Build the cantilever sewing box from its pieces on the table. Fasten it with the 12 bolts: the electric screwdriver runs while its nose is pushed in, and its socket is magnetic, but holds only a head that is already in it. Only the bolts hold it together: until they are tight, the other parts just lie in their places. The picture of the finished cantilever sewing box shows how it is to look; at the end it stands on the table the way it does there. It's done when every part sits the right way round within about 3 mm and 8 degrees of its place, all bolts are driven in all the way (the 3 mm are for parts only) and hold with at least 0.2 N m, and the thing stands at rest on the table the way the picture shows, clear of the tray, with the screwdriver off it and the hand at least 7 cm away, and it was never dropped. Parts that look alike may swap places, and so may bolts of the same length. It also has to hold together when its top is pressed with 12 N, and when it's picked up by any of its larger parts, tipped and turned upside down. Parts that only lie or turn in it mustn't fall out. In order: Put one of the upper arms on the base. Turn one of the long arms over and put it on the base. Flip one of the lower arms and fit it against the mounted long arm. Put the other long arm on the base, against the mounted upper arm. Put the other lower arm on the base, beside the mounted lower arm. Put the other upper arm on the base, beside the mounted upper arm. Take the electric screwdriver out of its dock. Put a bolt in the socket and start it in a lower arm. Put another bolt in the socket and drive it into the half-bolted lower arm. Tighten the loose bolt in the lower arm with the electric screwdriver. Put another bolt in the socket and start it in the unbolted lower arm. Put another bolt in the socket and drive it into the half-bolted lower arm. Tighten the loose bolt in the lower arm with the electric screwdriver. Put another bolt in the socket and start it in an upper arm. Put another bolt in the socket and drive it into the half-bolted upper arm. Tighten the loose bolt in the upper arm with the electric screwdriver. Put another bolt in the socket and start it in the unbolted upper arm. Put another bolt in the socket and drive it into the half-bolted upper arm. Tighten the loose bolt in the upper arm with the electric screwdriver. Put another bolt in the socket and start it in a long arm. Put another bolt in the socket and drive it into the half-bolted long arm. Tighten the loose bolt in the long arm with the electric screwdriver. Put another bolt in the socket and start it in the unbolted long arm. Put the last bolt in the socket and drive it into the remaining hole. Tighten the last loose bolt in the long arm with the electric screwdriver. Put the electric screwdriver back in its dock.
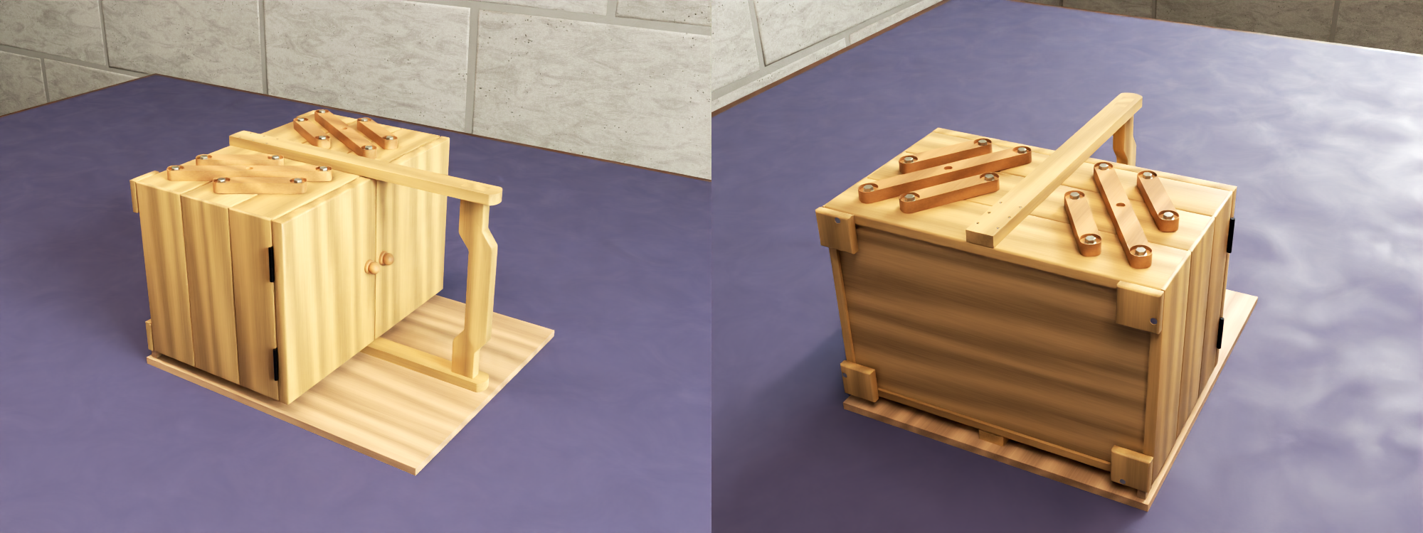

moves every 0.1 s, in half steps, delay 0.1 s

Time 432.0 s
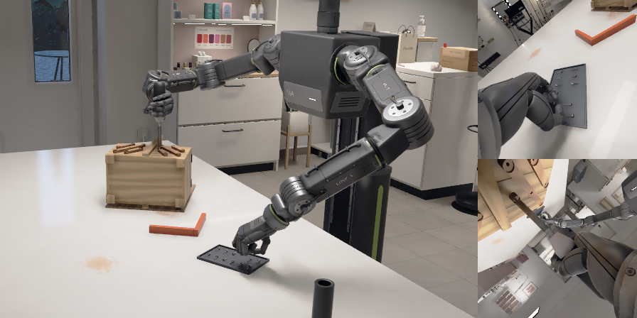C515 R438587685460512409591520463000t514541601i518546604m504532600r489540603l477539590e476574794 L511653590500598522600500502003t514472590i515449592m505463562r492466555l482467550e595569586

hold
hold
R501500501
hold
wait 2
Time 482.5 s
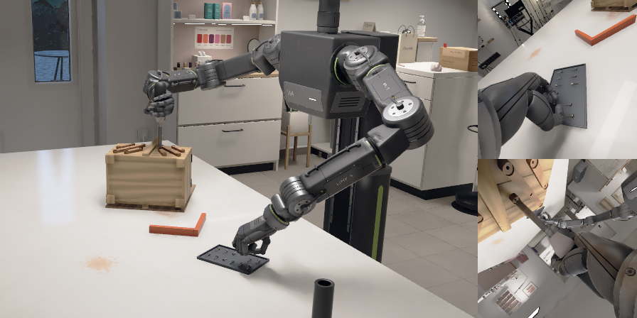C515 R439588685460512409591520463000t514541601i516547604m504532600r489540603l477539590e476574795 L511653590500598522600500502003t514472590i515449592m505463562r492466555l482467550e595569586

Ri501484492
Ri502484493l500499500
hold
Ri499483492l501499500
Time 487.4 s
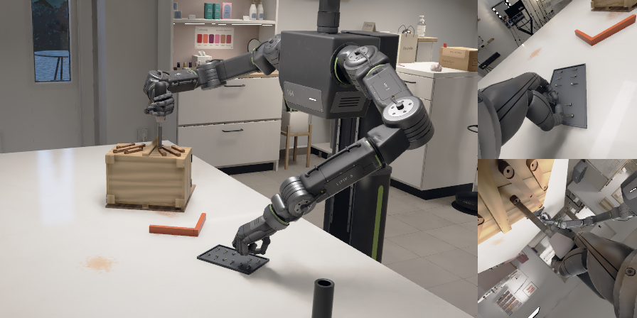C515 R439588686460512409591520463000t514540601i515547604m504530599r489540603l476539591e477574795 L511653590500598522600500502003t514472590i515449592m505463562r492466555l482467550e595569586

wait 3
Rt502515493
hold
hold
Rt501514493
hold
hold
Ri501484493
hold
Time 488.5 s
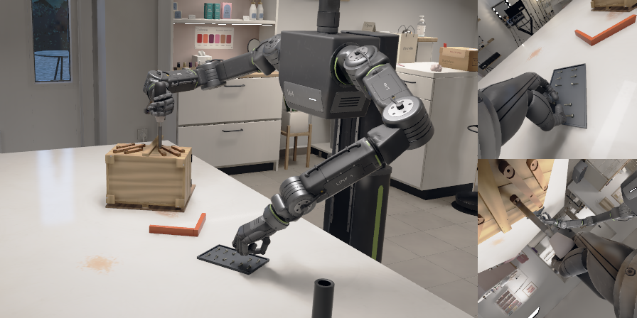C515 R439588686460512409591520463000t513541601i516547604m504531599r489540603l476539591e477574795 L511653590500598522600500502003t514472590i515449592m505463562r492466555l482467550e595569586

Ri500484492
Rt501513494i498484492
Rl502498499
hold
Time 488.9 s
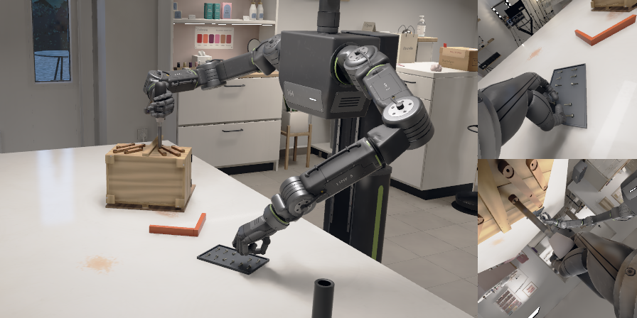C515 R439588686460512409591520463000t514541601i519545604m504531599r489540603l477539591e477574795 L511653590500598522600500502003t514472590i515449592m505463562r492466555l482467550e595569586

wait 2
R501496501
R503494500t502514494
Ri497484492l502499499
R503494500
R503496500
R503498500
R501500501
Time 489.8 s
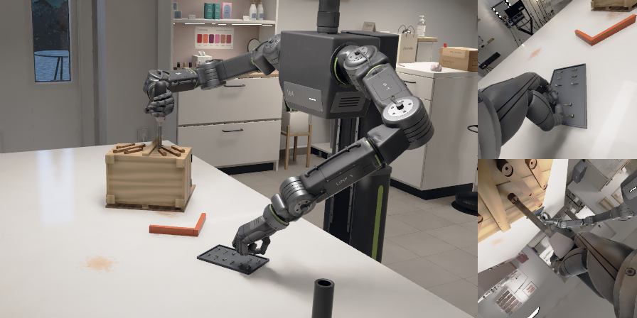C515 R439587686460512409591520463000t514540601i519545604m504531599r489540603l478539590e477574795 L511653590500598522600500502003t514472590i515449592m505463562r492466555l482467550e595569586

R501502501
R501502501l500499500
hold
hold
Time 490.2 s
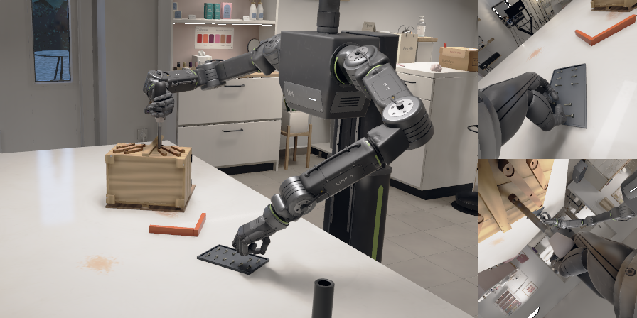C515 R439588686460512409591520463000t514540601i519545604m504531599r489540603l477539590e477574795 L511653590500598522600500502003t514472590i515449592m505463562r492466555l482467550e595569586

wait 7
Rt503515493
hold
hold
hold
hold
hold
R503496503
R503494503
R504494504
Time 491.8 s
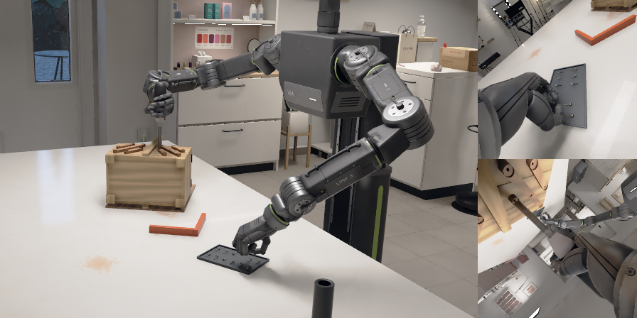C515 R439588686460512409591520463000t514540601i519546604m504531599r489540603l477539590e477574795 L511653590500598522600500502003t514472590i515449592m505463562r492466555l482467550e595569586

hold
hold
R504498502
hold
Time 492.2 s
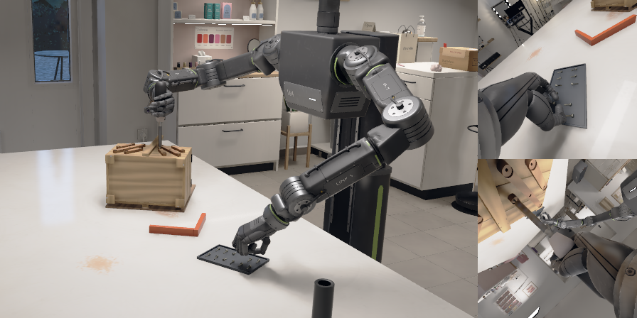C515 R439587686460512409591520463000t514540601i519546604m504531599r489540603l477539590e477574796 L511653590500598522600500502003t514472590i515449592m505463562r492466555l482467550e595569586

R503500500
R501500501
R501500501
R503500503
